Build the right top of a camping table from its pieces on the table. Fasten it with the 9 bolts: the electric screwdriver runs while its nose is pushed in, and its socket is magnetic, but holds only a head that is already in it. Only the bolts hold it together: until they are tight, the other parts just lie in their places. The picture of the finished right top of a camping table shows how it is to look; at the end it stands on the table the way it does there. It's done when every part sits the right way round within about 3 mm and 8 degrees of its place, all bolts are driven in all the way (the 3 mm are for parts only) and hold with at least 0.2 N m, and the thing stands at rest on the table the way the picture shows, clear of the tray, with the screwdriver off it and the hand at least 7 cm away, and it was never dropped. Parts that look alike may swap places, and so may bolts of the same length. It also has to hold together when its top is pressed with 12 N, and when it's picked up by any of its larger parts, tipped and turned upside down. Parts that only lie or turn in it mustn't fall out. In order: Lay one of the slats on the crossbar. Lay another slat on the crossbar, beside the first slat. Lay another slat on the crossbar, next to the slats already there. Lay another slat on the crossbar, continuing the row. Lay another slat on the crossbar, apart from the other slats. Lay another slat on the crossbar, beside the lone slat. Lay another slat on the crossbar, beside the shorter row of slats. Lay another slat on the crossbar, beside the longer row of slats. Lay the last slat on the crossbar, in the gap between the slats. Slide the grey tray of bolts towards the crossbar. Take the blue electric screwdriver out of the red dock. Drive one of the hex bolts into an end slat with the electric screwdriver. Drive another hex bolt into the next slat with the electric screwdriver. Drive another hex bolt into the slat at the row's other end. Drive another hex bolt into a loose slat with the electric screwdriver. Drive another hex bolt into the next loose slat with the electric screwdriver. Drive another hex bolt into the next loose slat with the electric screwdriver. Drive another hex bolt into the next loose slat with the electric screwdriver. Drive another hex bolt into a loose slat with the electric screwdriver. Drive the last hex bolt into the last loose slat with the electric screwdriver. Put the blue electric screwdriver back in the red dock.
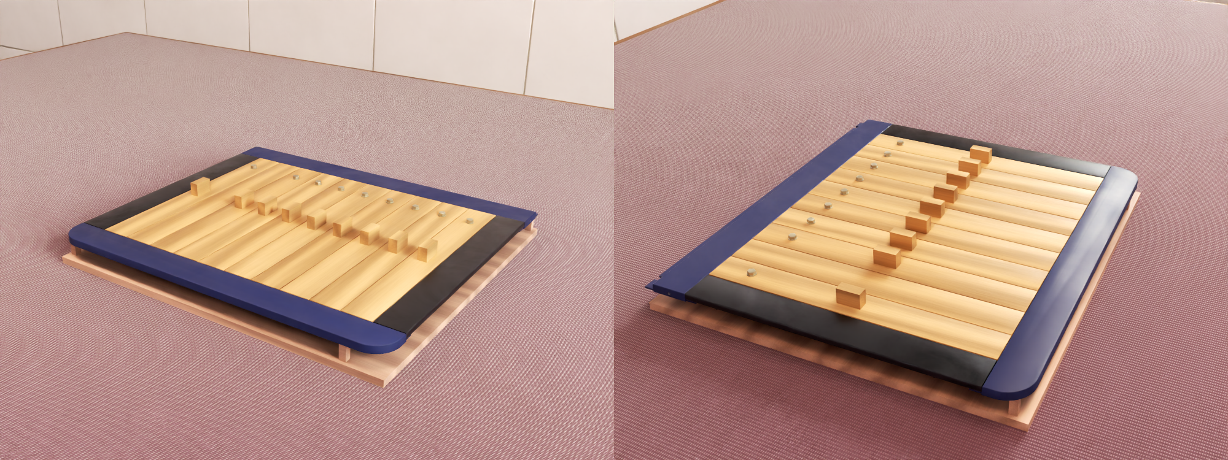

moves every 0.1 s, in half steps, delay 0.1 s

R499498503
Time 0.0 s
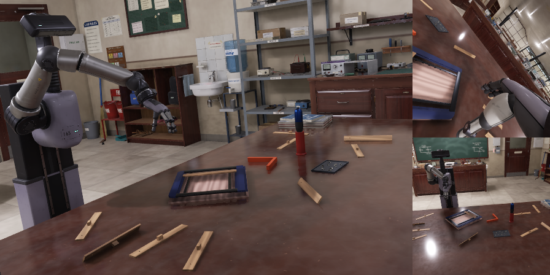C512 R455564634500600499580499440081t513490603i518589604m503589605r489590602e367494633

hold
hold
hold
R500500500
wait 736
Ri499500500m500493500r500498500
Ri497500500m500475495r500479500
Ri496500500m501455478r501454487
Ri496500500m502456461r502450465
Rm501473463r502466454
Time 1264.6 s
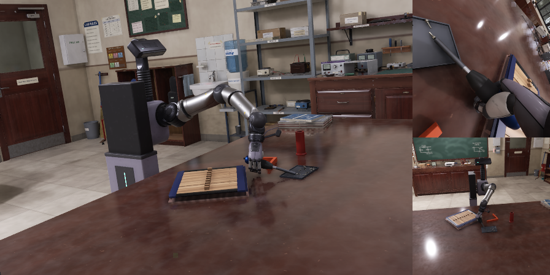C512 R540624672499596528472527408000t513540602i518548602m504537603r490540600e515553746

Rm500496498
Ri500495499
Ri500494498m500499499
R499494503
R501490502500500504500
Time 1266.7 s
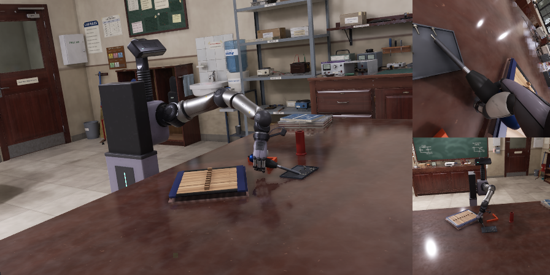C512 R545622670496596529471527408000t513540602i518548603m504537603r490540600e515557744

R518498511500512500500
Rr500501501
Rm500499500
R500496504
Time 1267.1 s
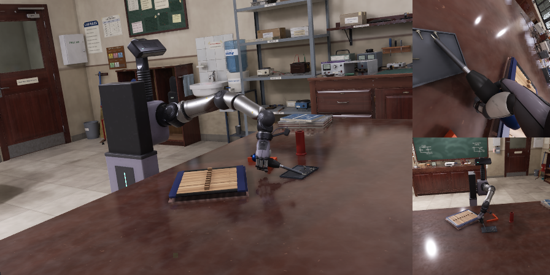C512 R548622671497596529466527410000t513540602i518548603m503536602r490540600e515559743

Rm501500500r500499499
hold
Rm500499499
Rm500497498
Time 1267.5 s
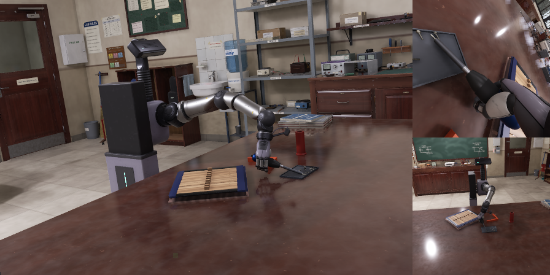C512 R548623671498596529466527410000t513540602i518548603m504537603r490540600e515559743

Rr500501501
Rm500498499
hold
Rm500499500r500499500
Rm500500501
Rr500498499
Rm501499500
Rm501499499r500499500
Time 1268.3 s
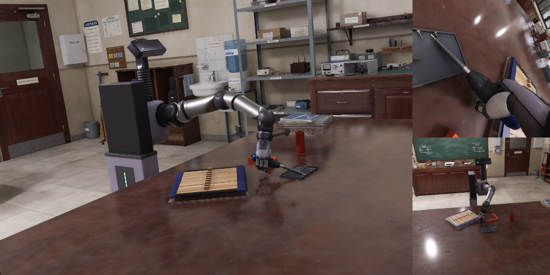C512 R548623671498596530466527410000t513540602i518548603m503537603r490540601e515559743

Rm501498499
Rm500497498r500501500
Rr500501500
hold
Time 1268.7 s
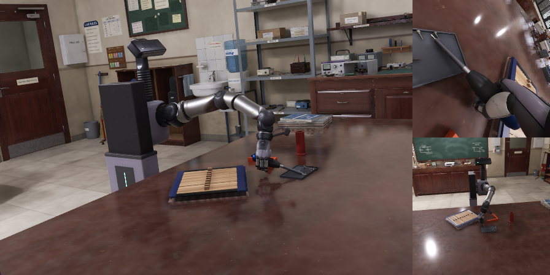C512 R548623671498596530466527410000t513540602i518548603m504536603r490540601e515559743

Rm500499499r500499500
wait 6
Rm500499500
R499496503
R503496505497504499500
R507496508497508499500
R509496511498510501500t499508497
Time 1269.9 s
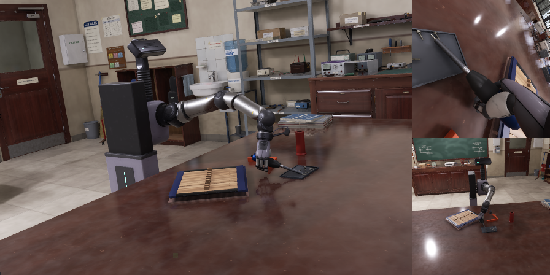C512 R548623671498596529466527410000t513540602i518548603m503536603r490540601e515559743

R508496509500508500500m501500500
R506496506
R506496506500504500500m500499499
R508494509500506500500m500497498
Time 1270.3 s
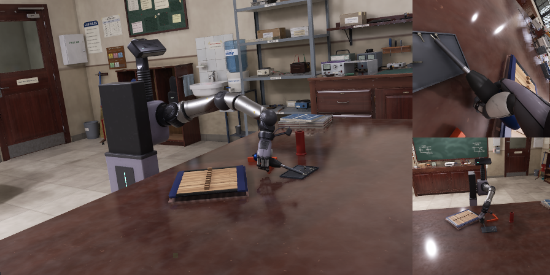C512 R549623672499596529461527412000t513540602i518548603m504537603r490540601e515560743

R507494512500508500500
R508496514500508500500m500499500
R506496515500510500500m500500501
R508496514499510498500
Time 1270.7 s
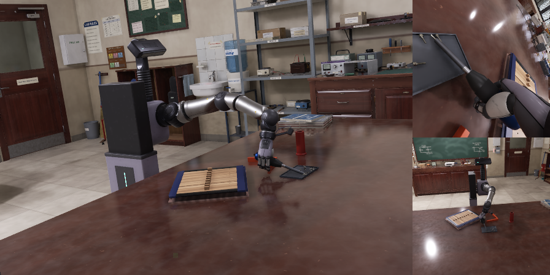C512 R551622674500596529458527413000t513540602i518548603m503536603r490540601e515560743

R507496512499508498500m501500500
R505496509500506500500m501499499
R503496505
R503496501m500497498
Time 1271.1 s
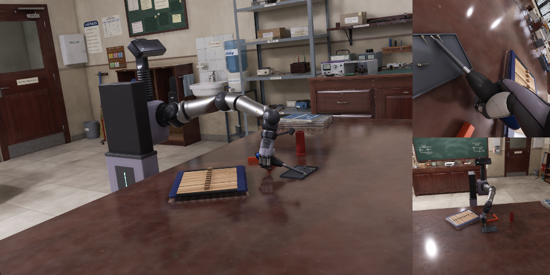C512 R552622675502596529454527415000t513540602i518548603m504537603r490540601e516561743

hold
R503498498t498509496
R503498501m500499499
R499496503
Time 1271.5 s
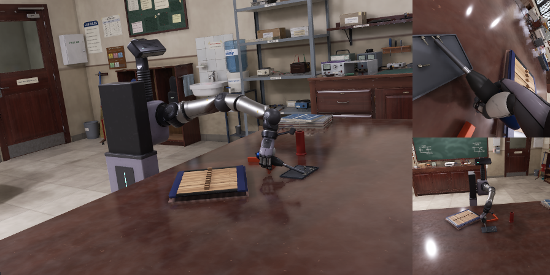C512 R553622675502596529454527416000t513540602i518548603m503536603r490540601e515562742

R499496503
Rm501499500
Rt499508497
hold
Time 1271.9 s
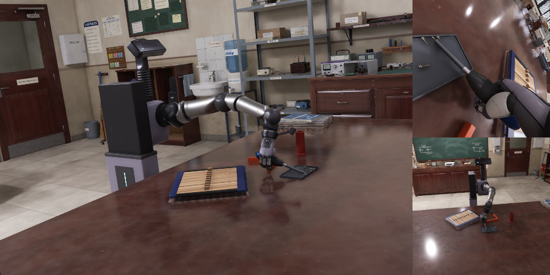C512 R553622675502596529453527416000t513540602i518548603m503537603r490540601e515562742

Rm500497498
R499494503
R498488504t498509496
R492480507m500499499
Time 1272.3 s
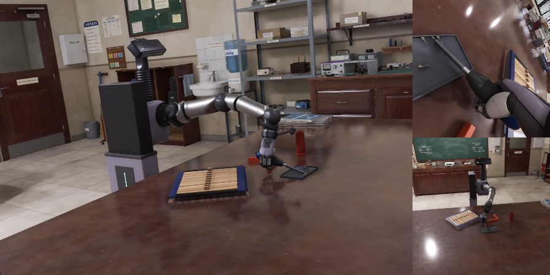C512 R553622675502596529454527416000t513540602i518548603m504536603r490540601e515561743

R485476511m500499500
R480474514
hold
R491488508
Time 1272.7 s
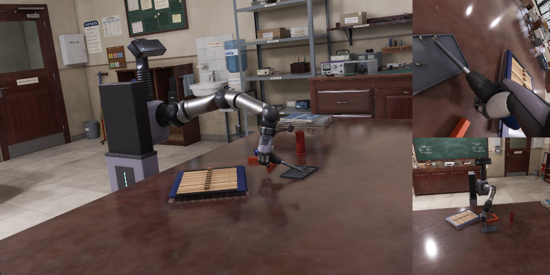C512 R551619676502595530454527416000t513540602i518548603m503537603r490540601e516558745

hold
hold
hold
hold
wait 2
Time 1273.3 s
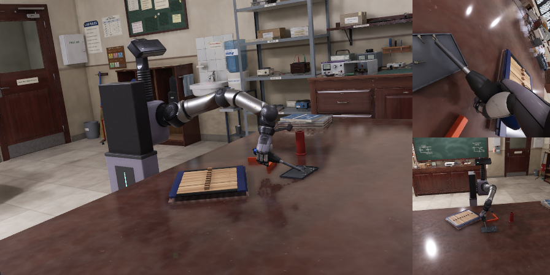C512 R550618677502595530454527416000t513540602i518548603m503536603r490540601e516557746

hold
hold
hold
hold
hold
Rr501499499
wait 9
Rm501498499
hold
hold
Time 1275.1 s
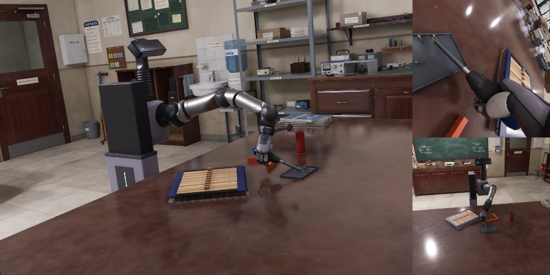C512 R550619677502595530454527416000t513540602i518548603m504536603r491539600e516557746

Rm500496497
Ri500496499
hold
hold
Rm500498499
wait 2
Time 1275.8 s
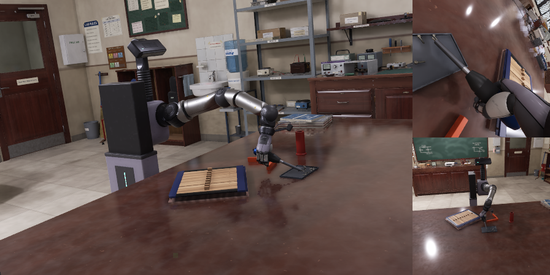C512 R550619677502595530454527416000t513540602i518549603m504536602r491539600e516557746

hold
Rt499508497r500501500
hold
hold
Rm500499499
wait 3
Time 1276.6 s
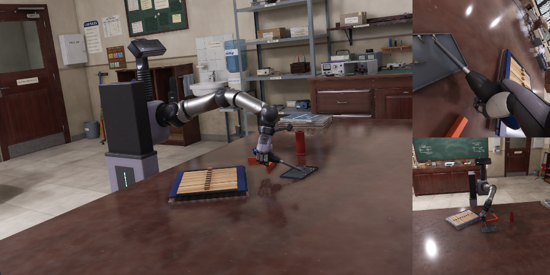C512 R550619677502595530454527416000t513540602i518549603m503536602r491540600e516557746

hold
hold
hold
Rm500499500
hold
hold
Rr499501500
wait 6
Rr500500501
hold
hold
Rr500499500
Rr501498499
hold
hold
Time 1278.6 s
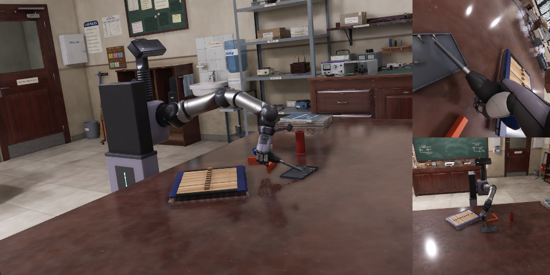C512 R550619677502595530454527416000t513540602i518549603m503536603r490540600e516557746

hold
Rr499500500
hold
Ri500495498
hold
hold
Ri499496499
hold
hold
Ri500495498
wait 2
Rr501500500
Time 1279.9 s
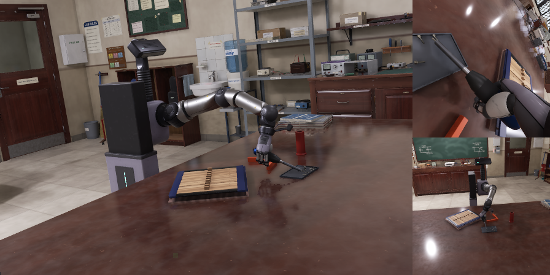C512 R550619677502595530454527416000t513540602i518548602m503536603r489540600e516557746

Ri499496499
hold
hold
hold
Ri500495498
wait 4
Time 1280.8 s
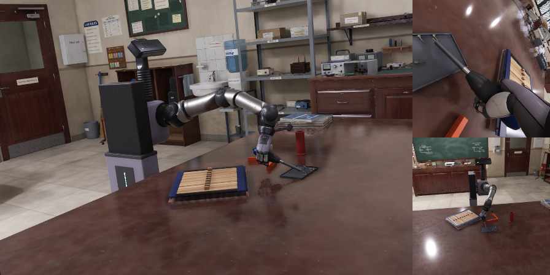C512 R550619677502595530454527416000t513540602i518548602m503536603r490540600e516557746

hold
Ri500496499m501499499
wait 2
Rm500497499
Rm500497498
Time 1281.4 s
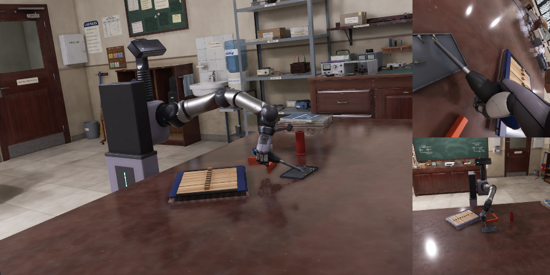C512 R550619677502595530454527416000t513540602i518549603m504537603r490540600e516557746

hold
Rm500499499
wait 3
Rm501499500
hold
hold
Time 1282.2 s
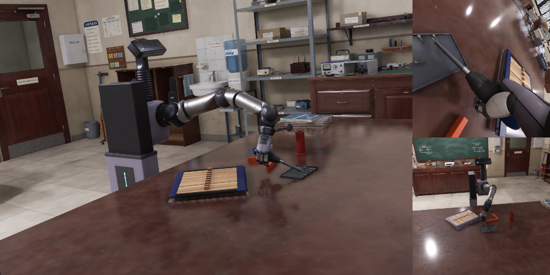C512 R550619677502595530454527416000t513540602i518549603m503536602r490540600e516557746

Rm500497498
hold
hold
Rm500499500
